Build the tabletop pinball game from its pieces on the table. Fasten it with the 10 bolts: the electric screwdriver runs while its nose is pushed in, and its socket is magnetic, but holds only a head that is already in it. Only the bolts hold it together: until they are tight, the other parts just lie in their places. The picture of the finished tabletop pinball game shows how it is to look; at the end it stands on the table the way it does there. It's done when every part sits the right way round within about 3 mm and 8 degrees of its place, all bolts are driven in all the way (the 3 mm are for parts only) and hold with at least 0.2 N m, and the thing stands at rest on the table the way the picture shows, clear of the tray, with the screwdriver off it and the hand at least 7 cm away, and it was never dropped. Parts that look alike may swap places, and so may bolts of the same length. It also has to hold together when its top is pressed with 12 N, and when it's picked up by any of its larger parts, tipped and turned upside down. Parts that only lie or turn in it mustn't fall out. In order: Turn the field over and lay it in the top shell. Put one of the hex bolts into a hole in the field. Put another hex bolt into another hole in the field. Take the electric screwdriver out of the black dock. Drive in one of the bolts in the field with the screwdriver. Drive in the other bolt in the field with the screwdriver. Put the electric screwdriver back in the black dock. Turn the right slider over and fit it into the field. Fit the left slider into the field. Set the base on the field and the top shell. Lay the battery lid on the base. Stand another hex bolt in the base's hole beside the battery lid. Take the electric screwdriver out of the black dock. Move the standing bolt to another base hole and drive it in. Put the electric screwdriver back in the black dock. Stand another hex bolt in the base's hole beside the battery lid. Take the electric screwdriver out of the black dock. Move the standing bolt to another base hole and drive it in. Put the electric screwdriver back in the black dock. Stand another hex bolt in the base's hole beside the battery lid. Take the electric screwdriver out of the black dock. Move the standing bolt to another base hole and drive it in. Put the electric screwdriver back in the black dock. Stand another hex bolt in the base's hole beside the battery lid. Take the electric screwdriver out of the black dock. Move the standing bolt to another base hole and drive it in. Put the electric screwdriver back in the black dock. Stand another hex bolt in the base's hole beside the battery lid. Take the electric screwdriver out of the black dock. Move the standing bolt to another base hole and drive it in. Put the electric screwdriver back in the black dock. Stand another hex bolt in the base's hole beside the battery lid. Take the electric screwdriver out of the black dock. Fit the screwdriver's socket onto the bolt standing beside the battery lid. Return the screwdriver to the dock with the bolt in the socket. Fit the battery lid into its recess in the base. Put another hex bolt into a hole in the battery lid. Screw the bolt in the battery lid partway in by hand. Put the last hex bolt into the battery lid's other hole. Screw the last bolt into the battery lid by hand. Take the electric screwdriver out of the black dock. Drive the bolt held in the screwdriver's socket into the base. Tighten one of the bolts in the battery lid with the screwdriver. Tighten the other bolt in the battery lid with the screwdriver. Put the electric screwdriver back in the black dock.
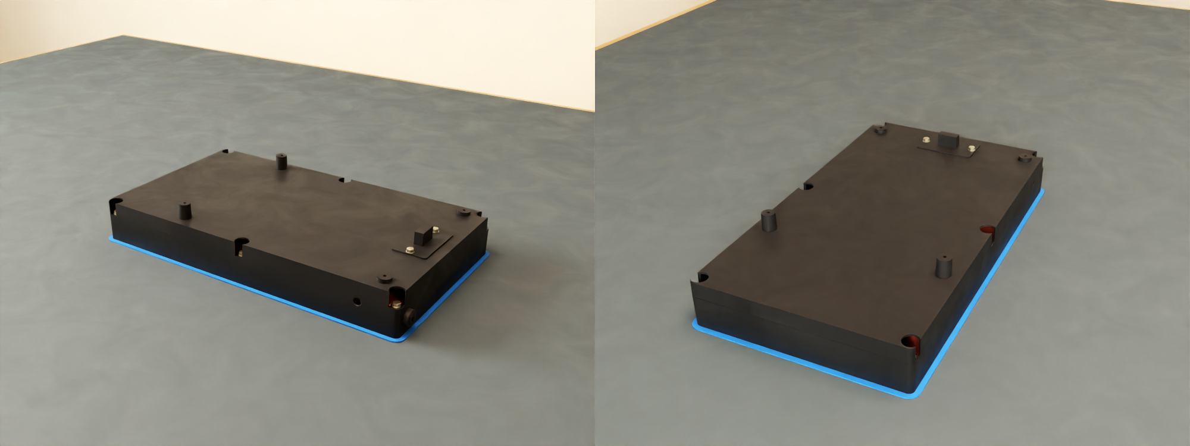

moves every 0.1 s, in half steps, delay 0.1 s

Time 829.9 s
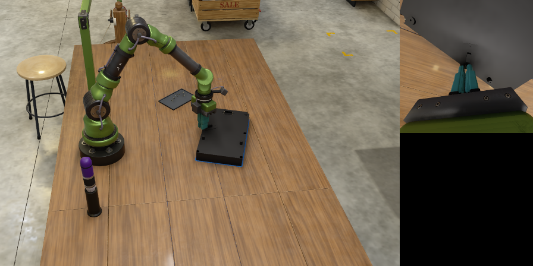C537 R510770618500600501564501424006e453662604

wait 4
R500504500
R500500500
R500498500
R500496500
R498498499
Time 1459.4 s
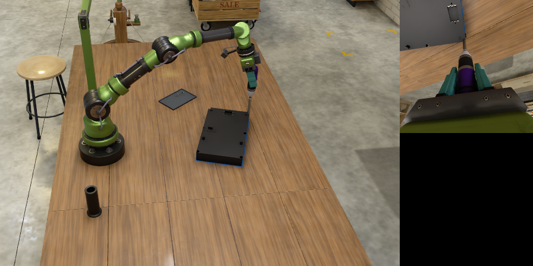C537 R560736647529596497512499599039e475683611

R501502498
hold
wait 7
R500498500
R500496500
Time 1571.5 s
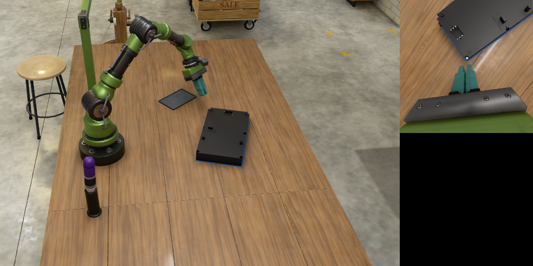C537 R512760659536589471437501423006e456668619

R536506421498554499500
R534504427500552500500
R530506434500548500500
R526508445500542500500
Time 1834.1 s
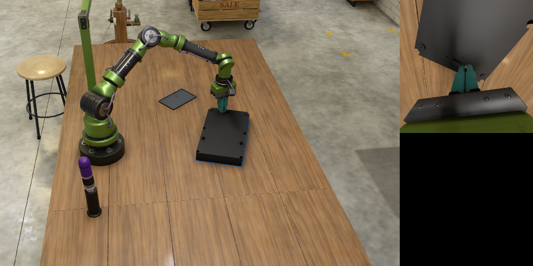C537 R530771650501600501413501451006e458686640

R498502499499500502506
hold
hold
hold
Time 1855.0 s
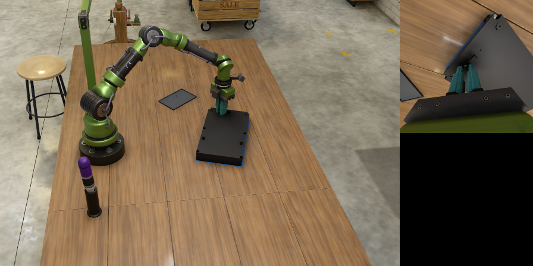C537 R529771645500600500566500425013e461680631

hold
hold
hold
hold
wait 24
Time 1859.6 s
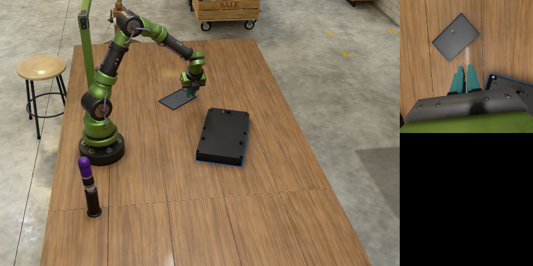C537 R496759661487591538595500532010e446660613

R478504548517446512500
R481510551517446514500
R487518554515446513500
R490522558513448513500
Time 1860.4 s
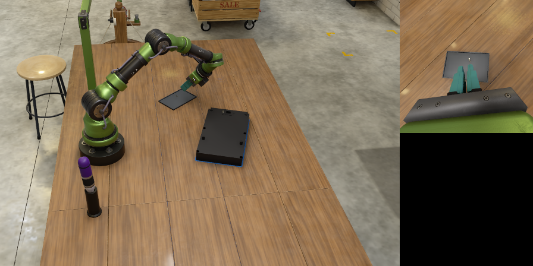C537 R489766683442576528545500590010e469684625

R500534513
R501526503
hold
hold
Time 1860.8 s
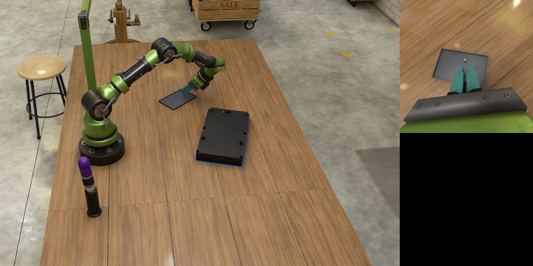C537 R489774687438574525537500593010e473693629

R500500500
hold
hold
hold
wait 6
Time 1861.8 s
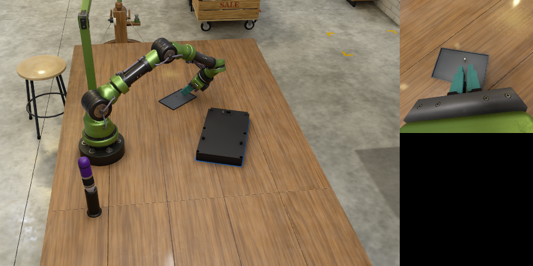C537 R489774687438574525537500593010e473693629

hold
hold
hold
hold
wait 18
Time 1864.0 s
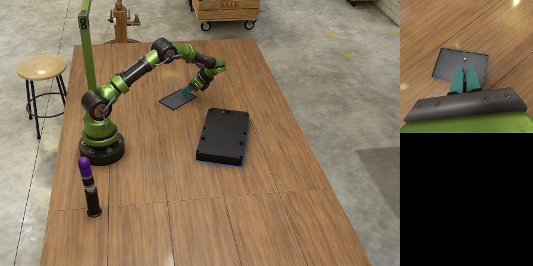C537 R489774687438574525537500593010e473693629

hold
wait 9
R500500500500500500504
R493502502
R483504507
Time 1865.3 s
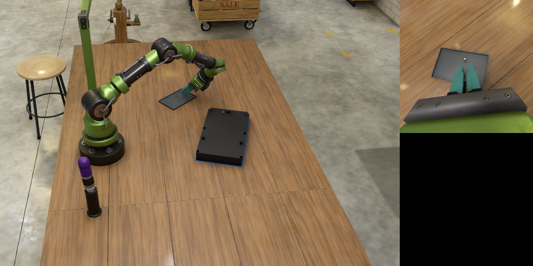C537 R489774687438574525537500593010e473693629

R473506512
R464506514
R464508514
R469510511
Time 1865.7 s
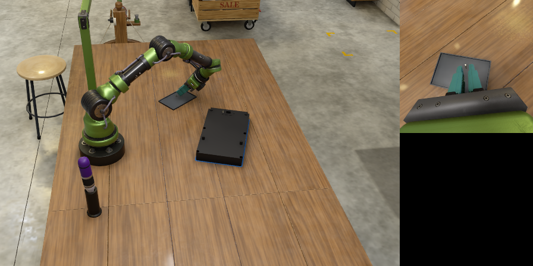C537 R483775689438574525537500593014e470691630

R476512509
R486514504
R493514502
R497510501
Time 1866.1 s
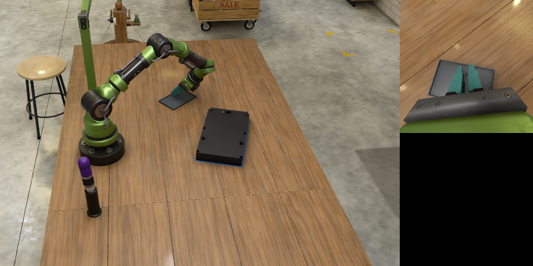C537 R478778691438574525537500593014e469690632

hold
R500502500
hold
hold
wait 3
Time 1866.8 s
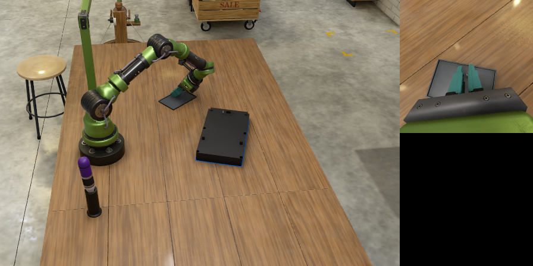C537 R478779691438574525537500593014e469690632

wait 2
R498500499500498500486
hold
R500500500500500500500
hold
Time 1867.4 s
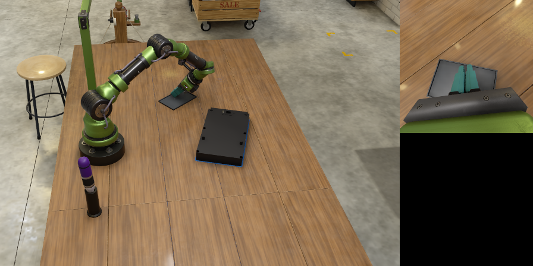C537 R478779691438574524537500593006e469690632

hold
hold
hold
hold
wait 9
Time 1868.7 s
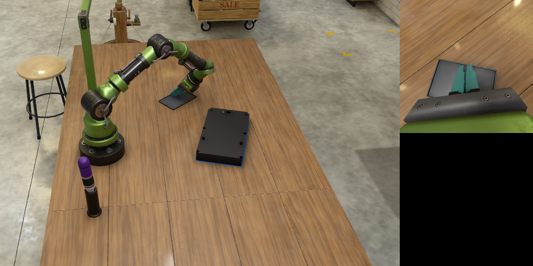C537 R478779691438574525537500593006e469690632

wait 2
R500498500
R500484500
R504468495500502500500
R512454483500506500500
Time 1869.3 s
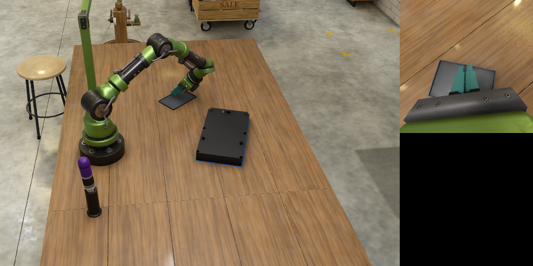C537 R478777691438574525537500593006e468689632

R523444468499510502500
R541442452499514502500
R551448441500518500500
R556460432500524500500
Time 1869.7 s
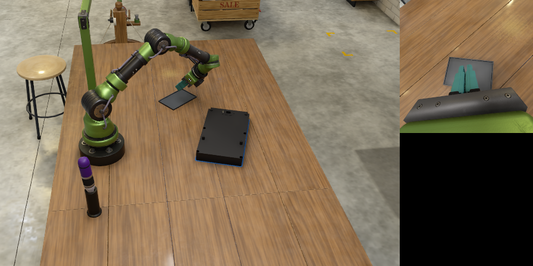C537 R485765683440574531546500589006e467682625

R560472425500526500500
R563482422500526500500
R564488420500526500500
R564494420499526502500
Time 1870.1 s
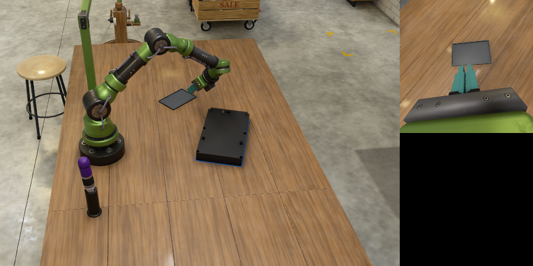C537 R498759666448574542562500578006e468676614

R564500420500526500500
R561506423500526500500
R560508425500526500500
R554508431498522499500
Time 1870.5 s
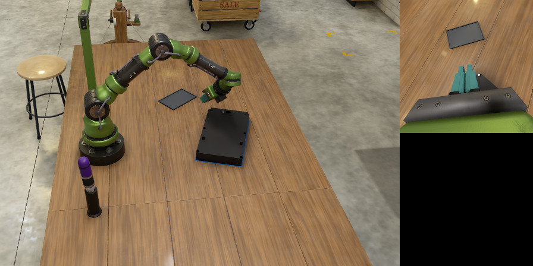C537 R512759649457574552577500564006e471677605

R545510439498520499500
R534518454500514500500
R524526470500510500500
R513528487
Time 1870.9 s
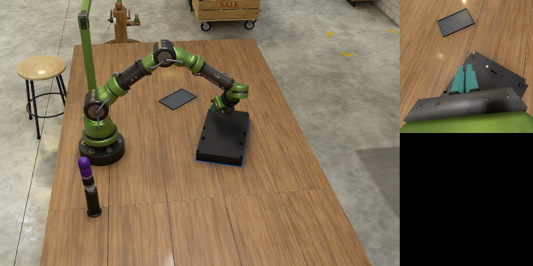C537 R521763637464574556584500554006e475680599

R505522497
R499512502
hold
hold
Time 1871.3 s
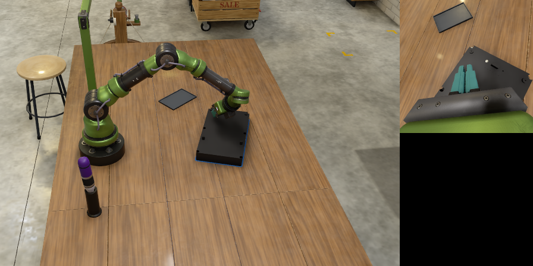C537 R522766636465574557585500553006e477682599

hold
hold
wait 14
R500502500
R500506500
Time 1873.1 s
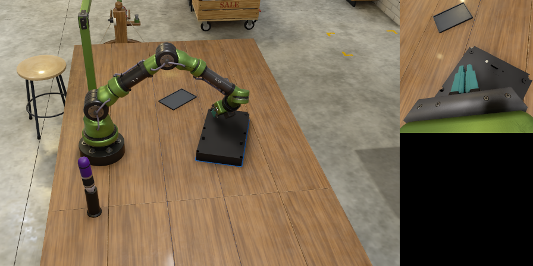C537 R522766636465574557585500553006e477682599

R500512500
R500514500
R500514500
R502510501
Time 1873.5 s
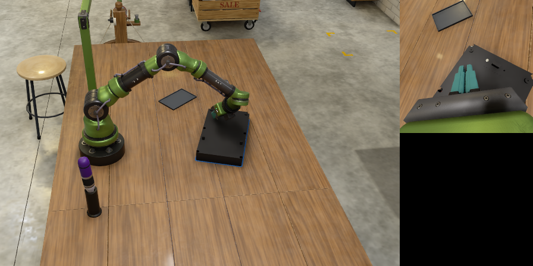C537 R522769636465574557585500553006e477683599

R502506501
hold
hold
hold
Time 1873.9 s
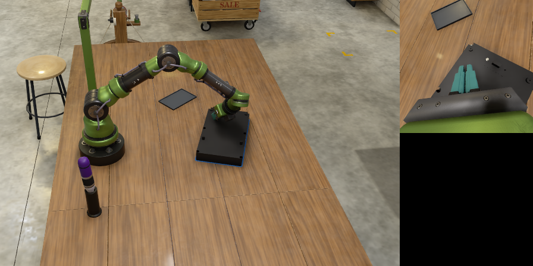C537 R523770636465574557585500553006e478684599

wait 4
R500500500500500500514
R500500500500500500505
hold
hold
hold
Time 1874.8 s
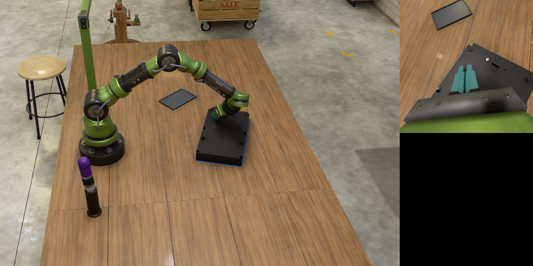C537 R523770636465574557585500553006e478684599

hold
hold
hold
hold
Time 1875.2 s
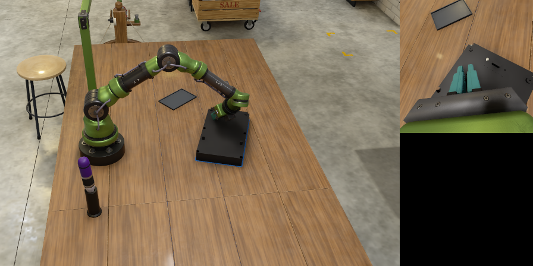C537 R523770636465574557585500553011e478684599

hold
hold
hold
hold
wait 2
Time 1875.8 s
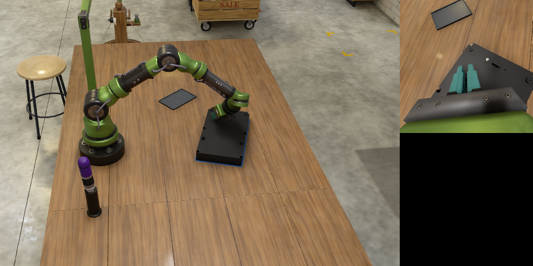C537 R523770636465574557585500553011e478684599

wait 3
R500498500
R500488500499500497500
R500478500493500496500
R503480497484500491500
R504484493473500485500
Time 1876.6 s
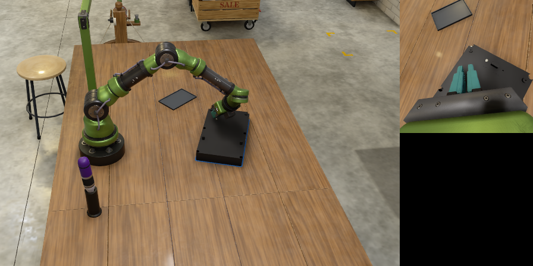C537 R523767636467577554585500553011e476682600

R506484487463500479500
R509484486458500474500
R507484483458500474500
R507484483459500476500
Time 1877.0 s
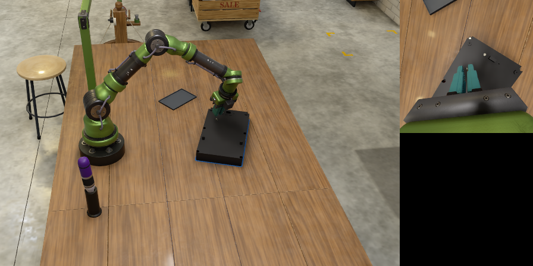C537 R524763633482594530585500553011e468674608

R509486486463500478500
R508492490468500481500
R504506493477500486500
R504518495484500491500
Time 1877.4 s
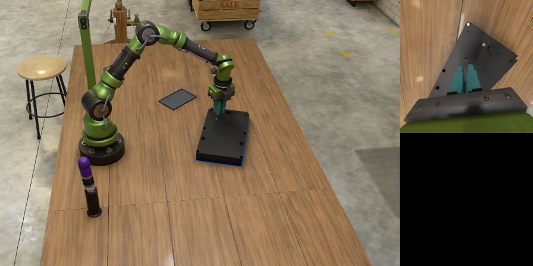C537 R526761631497600505585500552011e459669616

R501524498
R498520499
R500512500
R500504500
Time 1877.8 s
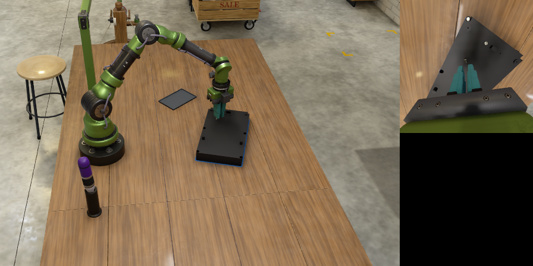C537 R526766630500600500585500552011e459670619

hold
hold
hold
hold
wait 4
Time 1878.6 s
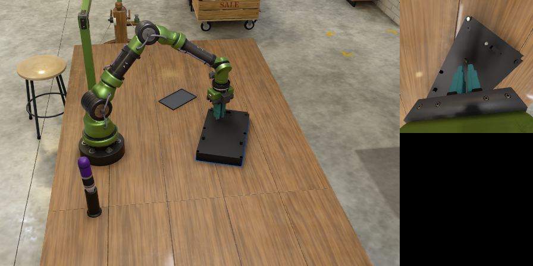C537 R526766630500600500585500552011e459670619

hold
hold
hold
hold
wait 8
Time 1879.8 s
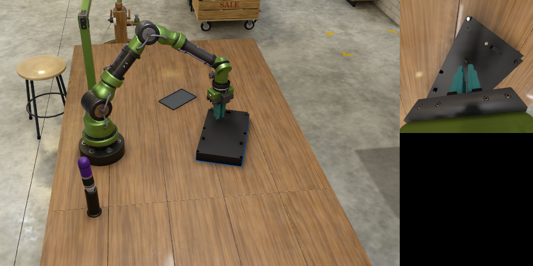C537 R526766630500600500585500552011e459670619

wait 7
R498502506500500500503
R493506517
R487510527
R485516533
R487518527e492508525
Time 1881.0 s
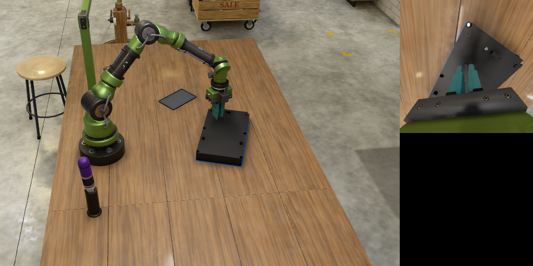C537 R525767633500600500585500552014e458671620

R492520512
R497518501
R501512496
R503506499
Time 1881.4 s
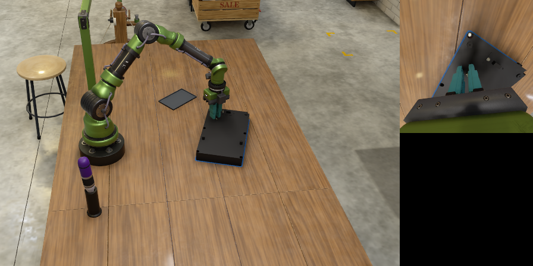C537 R523771637500600500585500552014e458672624

hold
R500500500
hold
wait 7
R501502498
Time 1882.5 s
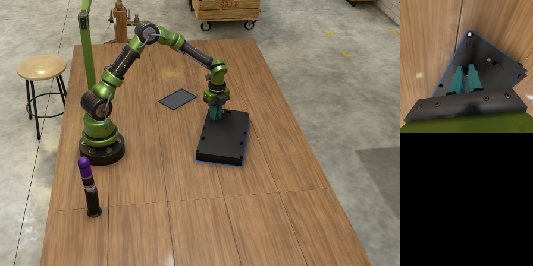C537 R523772637500600500585500552014e458673624

hold
hold
hold
hold
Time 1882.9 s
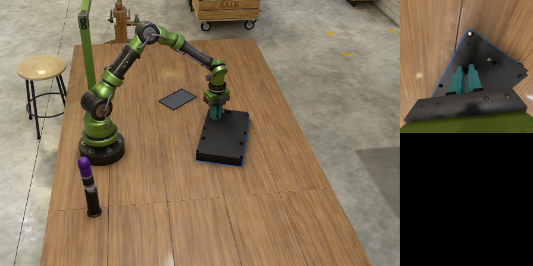C537 R523772636500600500585500552014e459673624

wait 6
R500502500
hold
R501502498
hold
hold
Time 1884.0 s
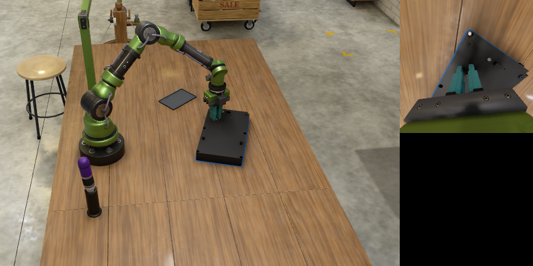C537 R523772636500600500585500552014e459673624

hold
hold
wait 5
R499498502
R497498501
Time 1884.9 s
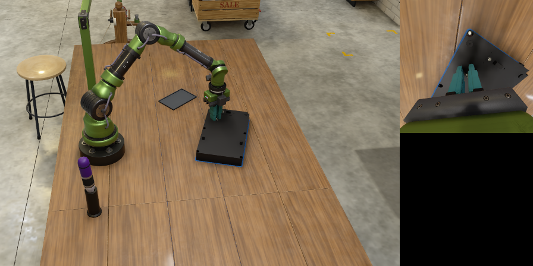C537 R523772636500600500585500552014e459673624

hold
R499502502
hold
R500502500500500500486
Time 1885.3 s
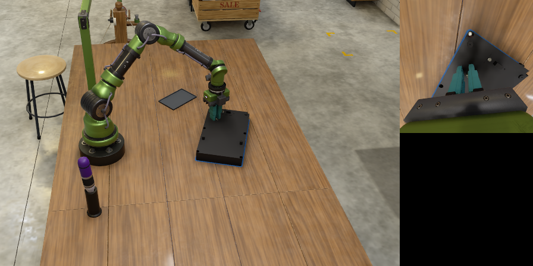C537 R523772636500600500585500552014e458673624

hold
hold
hold
hold
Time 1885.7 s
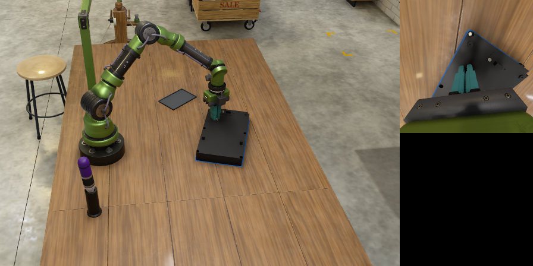C537 R523772636500600500585500552006e458673624

hold
hold
hold
hold
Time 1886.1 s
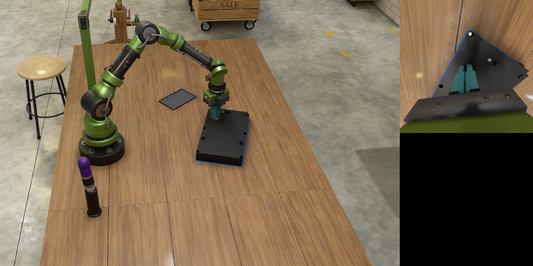C537 R523772636500600500585500552006e458673624

hold
hold
hold
hold
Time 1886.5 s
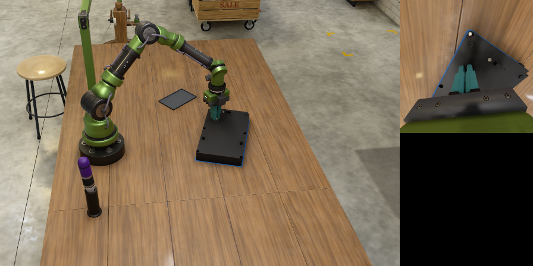C537 R523772636500600500585500552006e458673624

hold
hold
hold
hold
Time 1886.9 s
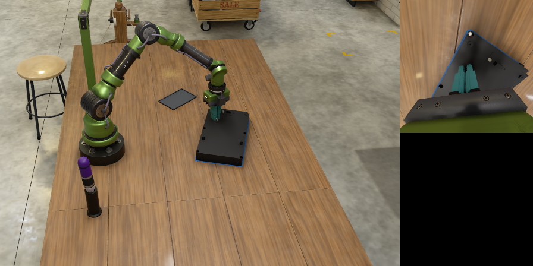C537 R523772636500600500585500552006e458673624

hold
hold
hold
hold
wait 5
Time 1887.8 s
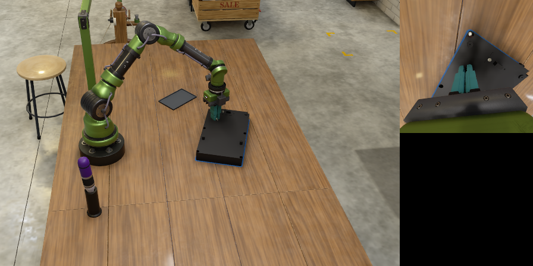C537 R523772636500600500585500552006e458673624

hold
hold
hold
hold
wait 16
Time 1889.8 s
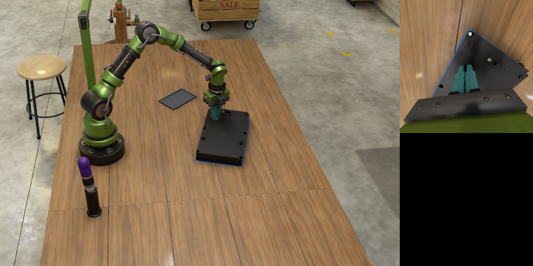C537 R523772636500600500585500552006e458673624

hold
hold
hold
hold
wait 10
